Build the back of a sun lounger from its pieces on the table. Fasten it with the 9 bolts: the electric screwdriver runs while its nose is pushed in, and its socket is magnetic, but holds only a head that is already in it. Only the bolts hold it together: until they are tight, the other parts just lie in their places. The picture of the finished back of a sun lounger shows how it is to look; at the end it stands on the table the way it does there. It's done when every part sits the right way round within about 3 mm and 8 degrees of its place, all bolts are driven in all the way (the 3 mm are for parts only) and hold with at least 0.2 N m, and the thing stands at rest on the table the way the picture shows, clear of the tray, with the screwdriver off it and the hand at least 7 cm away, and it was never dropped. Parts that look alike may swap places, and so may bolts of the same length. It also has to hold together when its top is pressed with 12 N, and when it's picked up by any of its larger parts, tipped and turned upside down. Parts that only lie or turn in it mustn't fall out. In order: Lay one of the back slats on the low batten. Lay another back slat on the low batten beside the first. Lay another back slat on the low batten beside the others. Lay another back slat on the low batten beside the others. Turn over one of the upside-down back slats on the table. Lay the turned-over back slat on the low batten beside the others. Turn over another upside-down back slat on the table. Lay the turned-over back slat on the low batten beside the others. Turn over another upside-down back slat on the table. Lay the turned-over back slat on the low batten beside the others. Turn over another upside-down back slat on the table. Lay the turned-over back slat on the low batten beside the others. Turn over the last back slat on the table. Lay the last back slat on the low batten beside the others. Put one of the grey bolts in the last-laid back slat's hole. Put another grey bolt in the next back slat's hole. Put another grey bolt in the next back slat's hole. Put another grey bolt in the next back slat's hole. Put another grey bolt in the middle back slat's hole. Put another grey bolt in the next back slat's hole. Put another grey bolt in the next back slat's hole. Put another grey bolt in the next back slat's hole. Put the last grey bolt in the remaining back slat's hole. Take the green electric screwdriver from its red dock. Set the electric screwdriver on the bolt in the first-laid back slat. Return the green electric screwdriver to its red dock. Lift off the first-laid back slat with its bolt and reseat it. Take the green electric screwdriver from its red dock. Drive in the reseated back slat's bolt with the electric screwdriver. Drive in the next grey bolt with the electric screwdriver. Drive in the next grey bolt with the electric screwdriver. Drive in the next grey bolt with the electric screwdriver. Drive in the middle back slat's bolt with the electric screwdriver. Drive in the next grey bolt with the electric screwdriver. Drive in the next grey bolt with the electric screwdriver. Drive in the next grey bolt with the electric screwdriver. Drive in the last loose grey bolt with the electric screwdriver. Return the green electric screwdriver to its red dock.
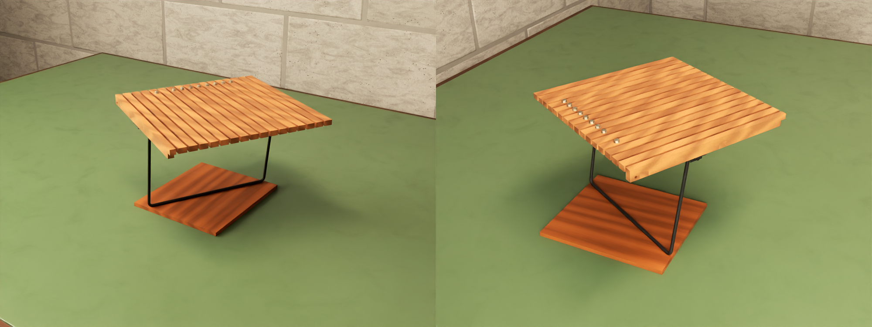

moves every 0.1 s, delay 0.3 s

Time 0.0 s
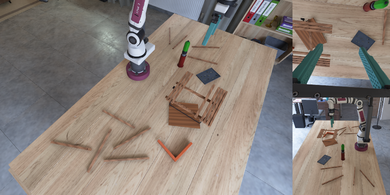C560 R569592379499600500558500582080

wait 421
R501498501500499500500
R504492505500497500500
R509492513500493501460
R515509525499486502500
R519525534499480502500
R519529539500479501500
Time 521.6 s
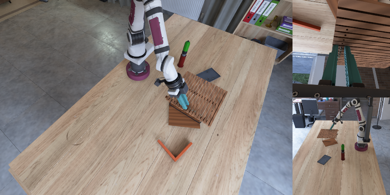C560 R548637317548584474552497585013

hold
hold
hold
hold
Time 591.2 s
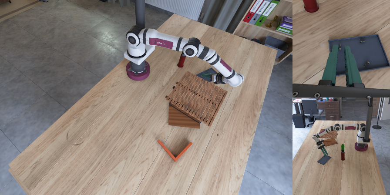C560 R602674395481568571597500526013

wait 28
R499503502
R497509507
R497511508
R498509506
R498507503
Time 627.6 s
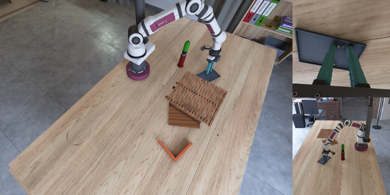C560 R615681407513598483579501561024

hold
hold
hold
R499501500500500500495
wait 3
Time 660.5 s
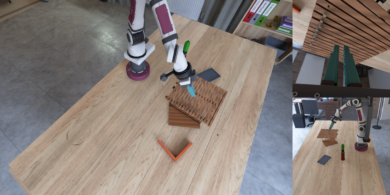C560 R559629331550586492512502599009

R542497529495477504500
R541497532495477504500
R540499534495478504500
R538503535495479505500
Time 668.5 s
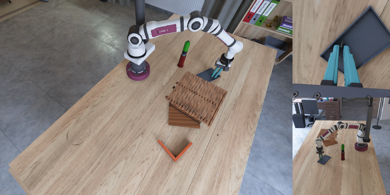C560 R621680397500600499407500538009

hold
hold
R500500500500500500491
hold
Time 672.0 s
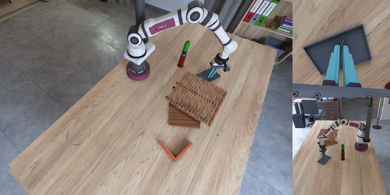C560 R611678394500600500400500494006

R500503500
hold
R500501500500500500514
R501501500500500500504
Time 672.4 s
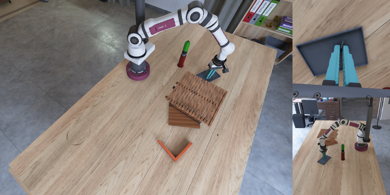C560 R610681395500600500401500488006

R501499500498500500500
R500491501493502501500
R499486502487503501494
R499489501477505502500
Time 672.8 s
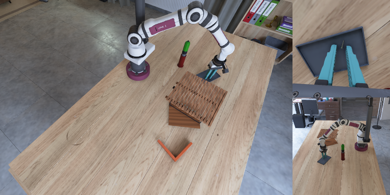C560 R610681394500600499401500488020

R500494501468507502500
R501496501463507500500
R502495501462507499500
R502495501464506498500
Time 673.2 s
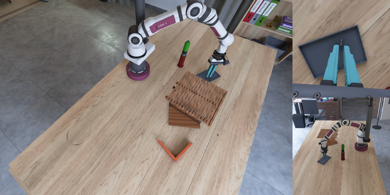C560 R609677395497596473400495495010

R501497502469505498500
R500499502479503498500
R499500501489501499500
R500500500
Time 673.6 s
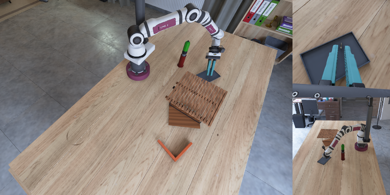C560 R610675395494573432400497506013

hold
hold
hold
hold
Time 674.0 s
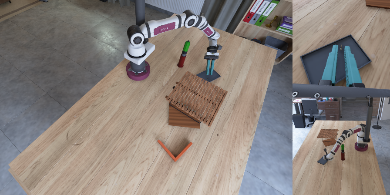C560 R610674396493558419400500509013

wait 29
R500500499
R500504494
R499509489
R499510490
R499508494500499500500
R499506497
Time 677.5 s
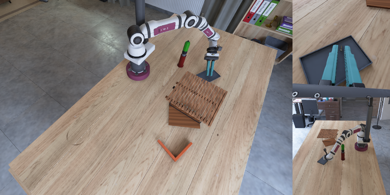C560 R610676394493558419400500509013

R500504499
R500502500
R500501500
hold
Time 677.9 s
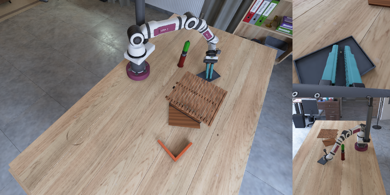C560 R610679391493558419400500508013

hold
R500500500500500500487
hold
hold
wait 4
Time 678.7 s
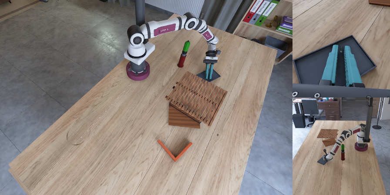C560 R610679391494558419400500508013

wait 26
R499497500
R499486499501501500500
R498475494503503499500
R496469481508508497500
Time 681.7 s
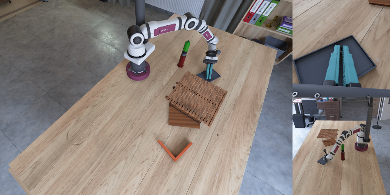C560 R610679391493558419400500508006

R495466471512513494500
R494465467513514493500
R492464467513514492500
R488464469513514490500
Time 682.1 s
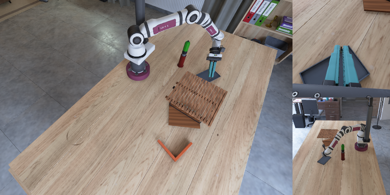C560 R609670388491563423401502513006

R485464470513514489500
R483464471512514489500
R482464472511514488500
R482463474510514487500
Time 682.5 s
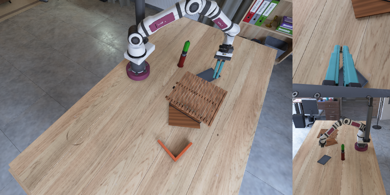C560 R604653372487581443408511537006

R481462475510514486500
R477465474510515485500
R473469473510517485500
R468475474510518485500
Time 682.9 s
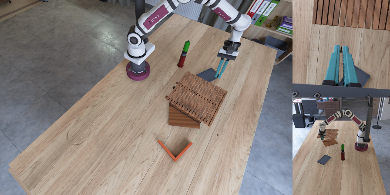C560 R597636360495592460421521558006

R464481474511520484500
R460489474511523484500
R457497474511525485500
R456504475511527486500
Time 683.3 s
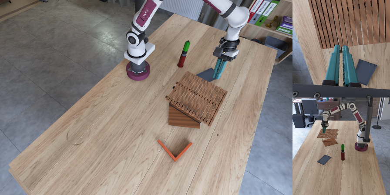C560 R584624349510596475445526579006

R455509477510528487500
R455512480509529488500
R456513481508530489500
R455513481507530489500
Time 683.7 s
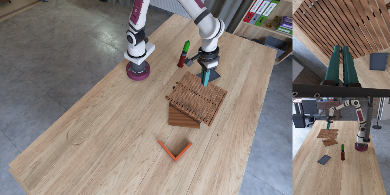C560 R568622339524596484480521596006

R455513483505529490500
R463513488503524493500
R473515493502517497500
R486515496501509499500
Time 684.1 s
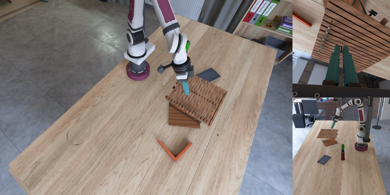C560 R546628329537591481532506595006

R495512498501504500500
R499507499
R500503500
hold
